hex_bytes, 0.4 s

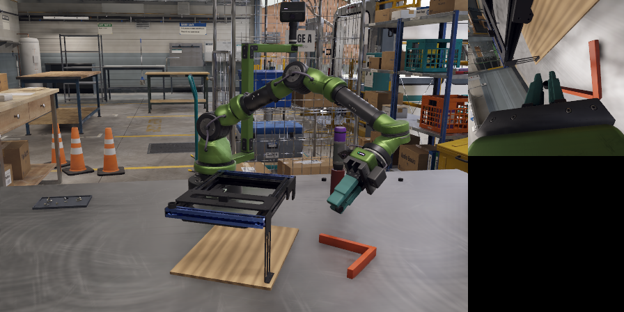R 221 313 911, -66 64 -40, 42 75 51, 15. Camera 431, 0 22 97, 100 0 0

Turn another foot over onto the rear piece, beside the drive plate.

80F5F29509118D04AAFFF
